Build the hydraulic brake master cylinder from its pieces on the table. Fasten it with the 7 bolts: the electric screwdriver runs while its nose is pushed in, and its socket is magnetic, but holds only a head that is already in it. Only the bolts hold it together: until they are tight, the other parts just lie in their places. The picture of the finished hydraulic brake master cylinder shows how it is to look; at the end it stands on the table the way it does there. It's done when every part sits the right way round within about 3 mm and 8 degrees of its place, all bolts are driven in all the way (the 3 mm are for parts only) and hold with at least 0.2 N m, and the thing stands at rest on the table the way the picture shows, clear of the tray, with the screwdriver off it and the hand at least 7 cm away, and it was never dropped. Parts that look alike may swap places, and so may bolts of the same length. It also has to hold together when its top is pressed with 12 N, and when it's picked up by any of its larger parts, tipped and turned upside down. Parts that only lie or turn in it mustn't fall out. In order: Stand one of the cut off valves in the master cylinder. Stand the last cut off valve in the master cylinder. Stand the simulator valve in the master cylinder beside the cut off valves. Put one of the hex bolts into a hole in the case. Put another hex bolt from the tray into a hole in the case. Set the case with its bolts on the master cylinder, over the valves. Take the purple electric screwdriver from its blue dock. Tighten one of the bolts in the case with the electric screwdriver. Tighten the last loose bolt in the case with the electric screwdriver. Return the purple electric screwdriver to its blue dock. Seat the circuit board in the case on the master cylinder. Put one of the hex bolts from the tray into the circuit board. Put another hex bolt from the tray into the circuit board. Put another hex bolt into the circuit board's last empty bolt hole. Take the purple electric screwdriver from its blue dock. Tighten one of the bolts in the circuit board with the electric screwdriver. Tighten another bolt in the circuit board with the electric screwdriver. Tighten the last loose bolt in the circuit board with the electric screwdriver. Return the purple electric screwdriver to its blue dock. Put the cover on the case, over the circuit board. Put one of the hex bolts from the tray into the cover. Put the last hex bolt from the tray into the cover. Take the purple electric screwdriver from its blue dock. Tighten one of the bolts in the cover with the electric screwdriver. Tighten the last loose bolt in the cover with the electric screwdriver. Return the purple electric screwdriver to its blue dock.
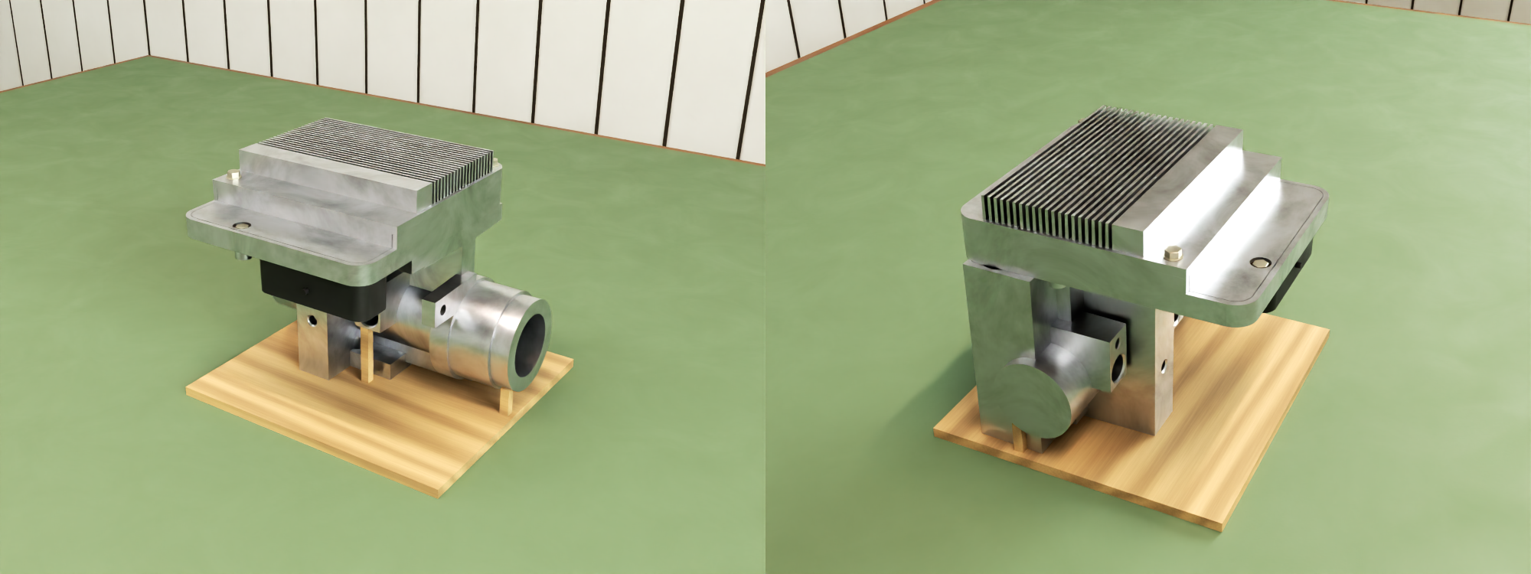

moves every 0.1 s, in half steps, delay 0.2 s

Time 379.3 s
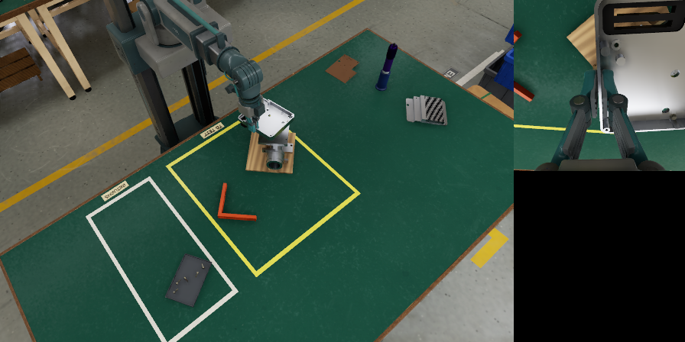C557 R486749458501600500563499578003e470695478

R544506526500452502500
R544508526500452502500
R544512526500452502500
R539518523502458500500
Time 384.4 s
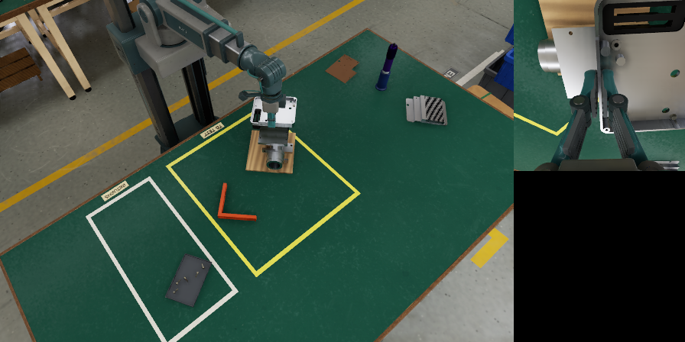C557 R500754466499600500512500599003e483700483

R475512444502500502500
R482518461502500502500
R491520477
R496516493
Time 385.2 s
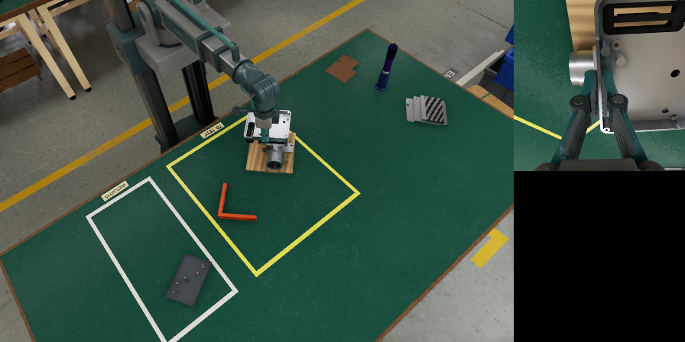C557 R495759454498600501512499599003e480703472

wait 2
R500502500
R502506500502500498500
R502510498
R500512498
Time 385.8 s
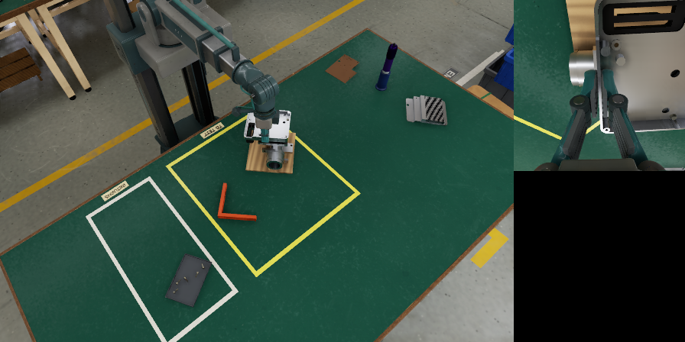C557 R495759454498600501512499599003e480703472

R500510498502500500500
R498508500
R498506500
R498506500
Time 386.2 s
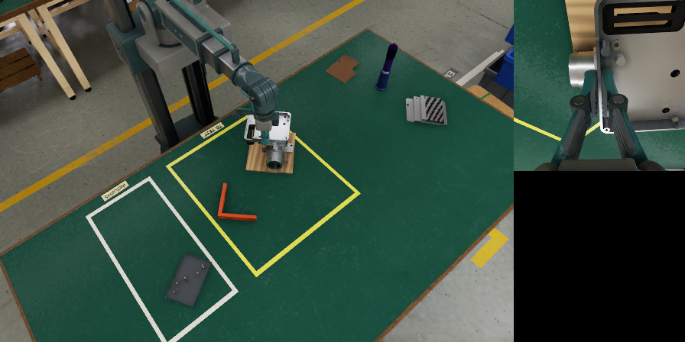C557 R495761453499600501512499599003e479705472

R498506500
R500506498
R500498500
hold
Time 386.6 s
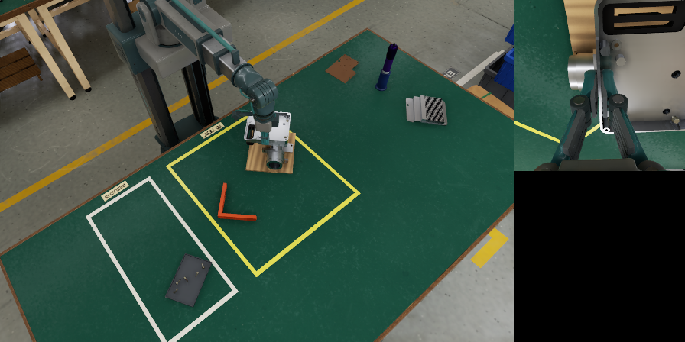C557 R495762454499600502512498599003e479706472

hold
hold
hold
hold
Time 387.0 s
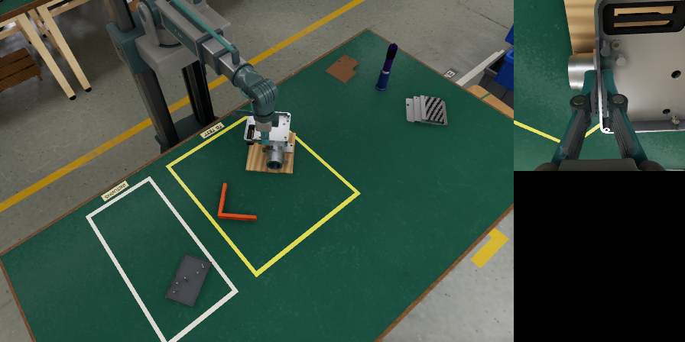C557 R495762453499600502512498599003e479706472

hold
hold
hold
hold
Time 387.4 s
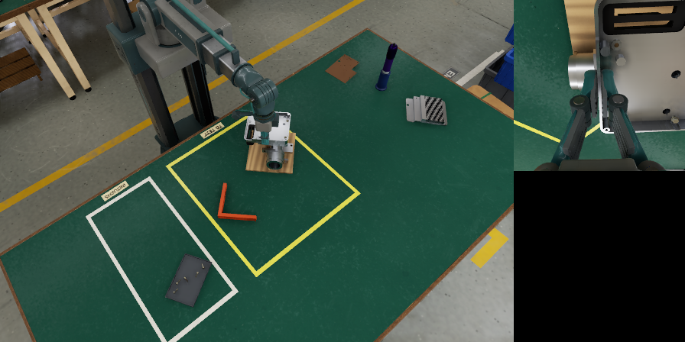C557 R495762453499600502512498599003e479706472

hold
hold
hold
hold
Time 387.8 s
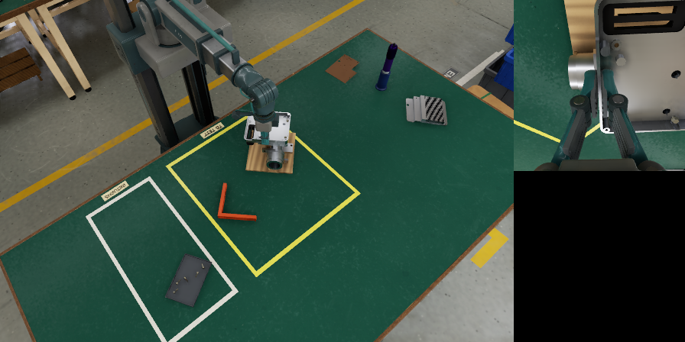C557 R495762454499600502512498599003e479706472

hold
hold
hold
hold
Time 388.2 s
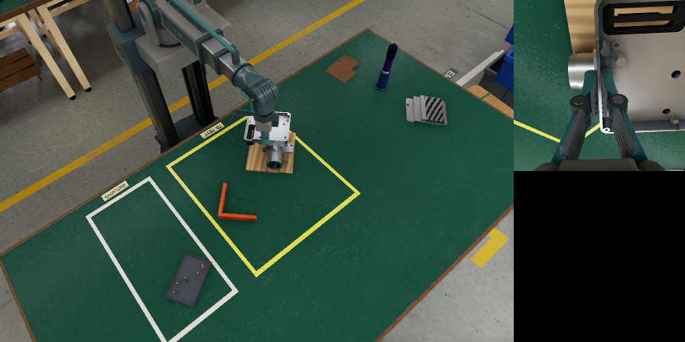C557 R495762454499600502512498599003e479706472

hold
hold
hold
hold
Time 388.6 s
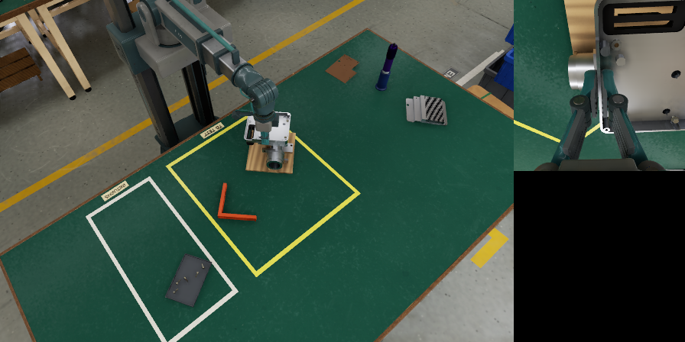C557 R495762454499600502512498599003e479706472

hold
hold
hold
hold
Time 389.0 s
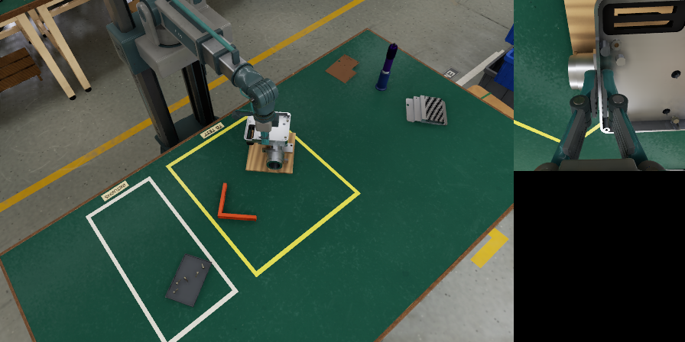C557 R495762454499600502512498599003e479706472

hold
hold
hold
hold
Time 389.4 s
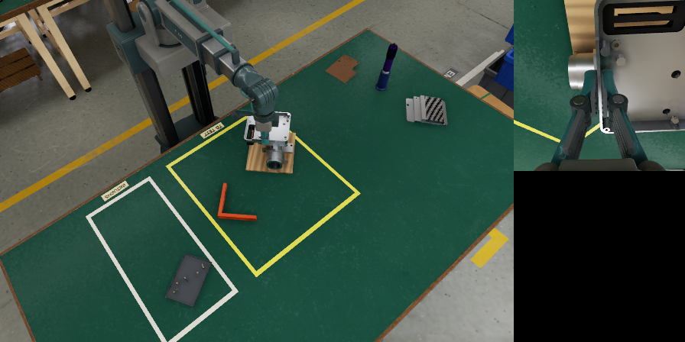C557 R495762454499600502512498599003e479706472

hold
hold
hold
hold
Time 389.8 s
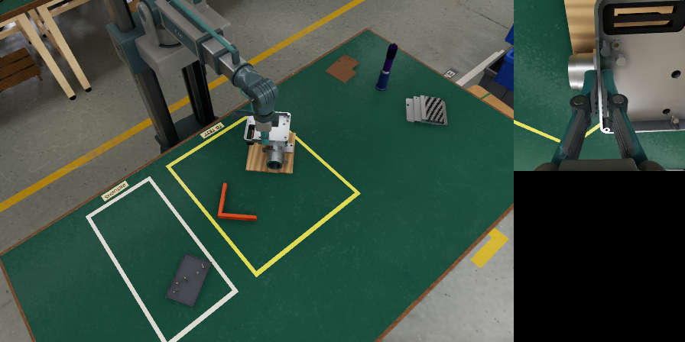C557 R495762454499600502512498599003e479706472

hold
hold
hold
hold
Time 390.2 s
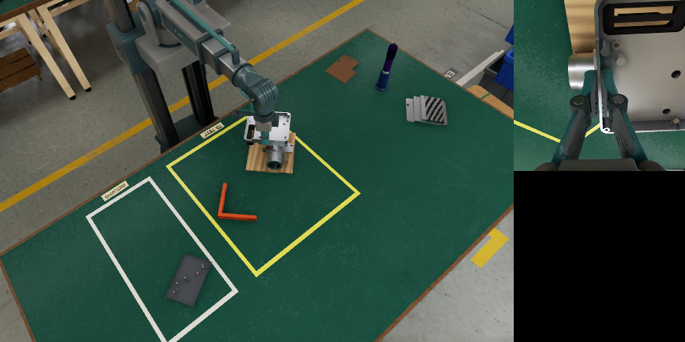C557 R495762454499600502512498599003e479706472

hold
R500500498
hold
hold
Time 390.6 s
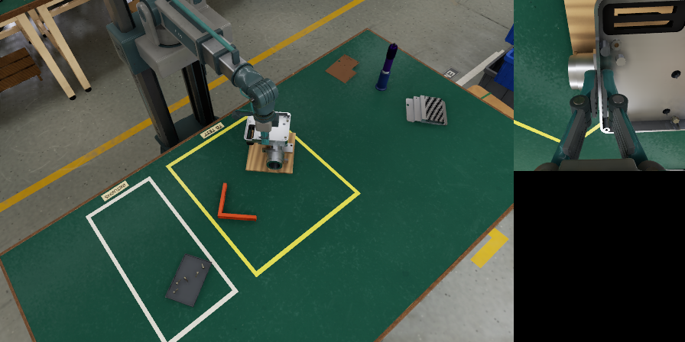C557 R495762454499600502512498599003e479706472

hold
R500498500
hold
hold
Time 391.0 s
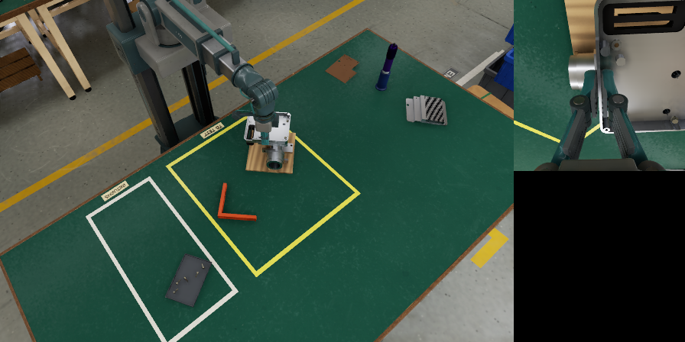C557 R495762453499600502512498599003e479706471

hold
hold
R502498502
hold
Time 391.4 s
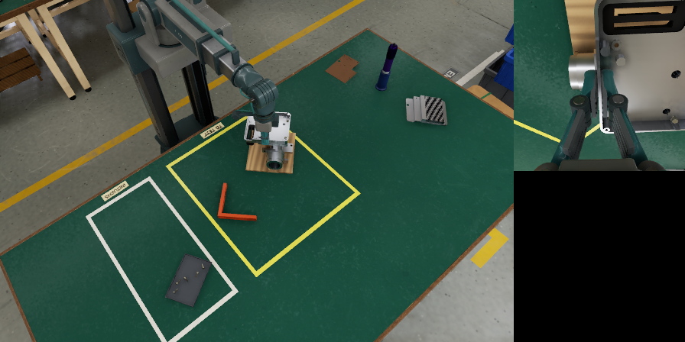C557 R495762453499600502512498599003e479706472

hold
R502500502
hold
hold
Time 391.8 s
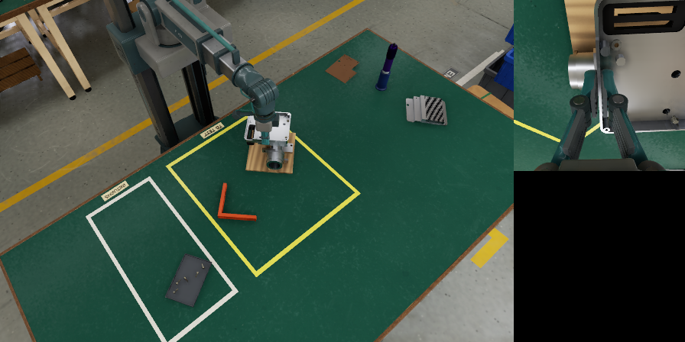C557 R495762453499600502512499599003e479706472

hold
R500500500500500500514
R500500500500500500506
hold
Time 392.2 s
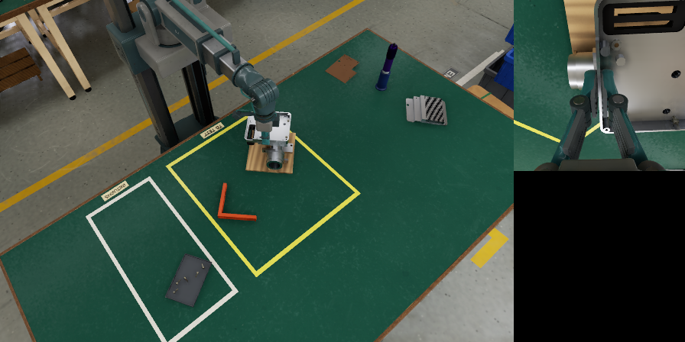C557 R495762454499600502512498599003e480706472

hold
hold
hold
hold
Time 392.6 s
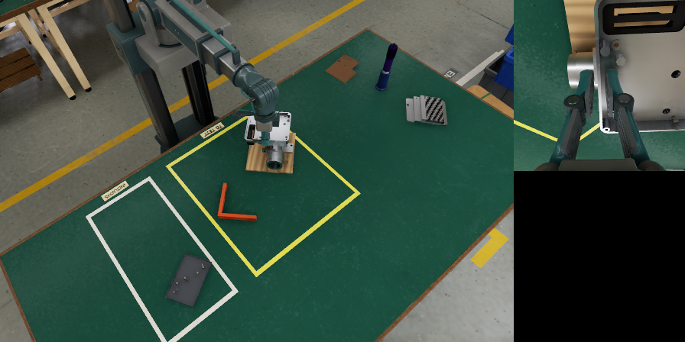C557 R495762454499600502512498599012e480706472

hold
hold
hold
hold
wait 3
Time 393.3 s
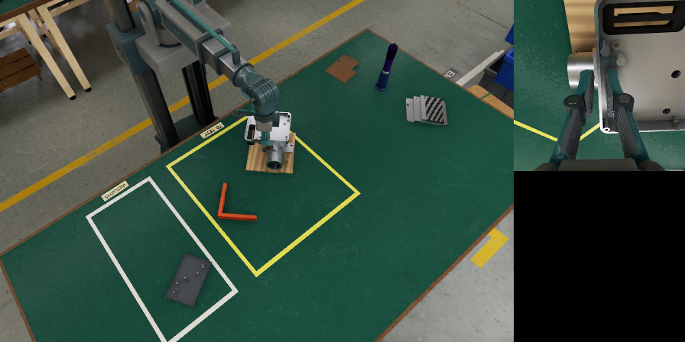C557 R495762454499600502512498599012e480706472

hold
hold
hold
hold
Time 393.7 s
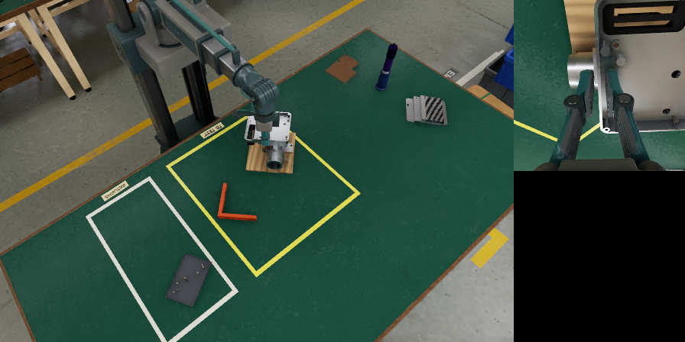C557 R495762454499600502512498599012e480706472

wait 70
R500498500
R500486498
R502472500
R509456506496496503500
R522448520493492507500
R545452544484484513500
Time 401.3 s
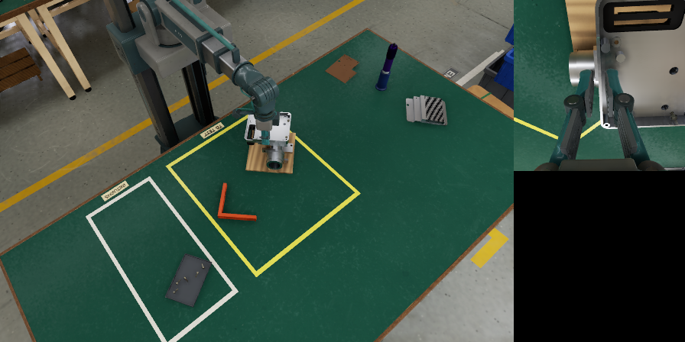C557 R495760453499600502512498599012e480705472

R566462569479478518500
R584472583474472523500
R589476589472470526500
R588478587472468526500
